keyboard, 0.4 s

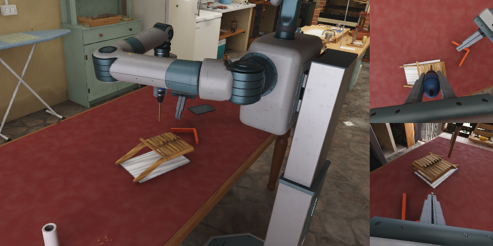R 12 725 1469, -17 65 -74, -98 0 22, 2. L -73 538 1313, -1 100 1, 77 0 64, 36. Camera 1594, 3 46 89, 100 -6 0

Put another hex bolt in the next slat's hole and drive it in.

R> a38 r11 s76 k13 e10 j5 x2 L> a2 r1 q9 x36
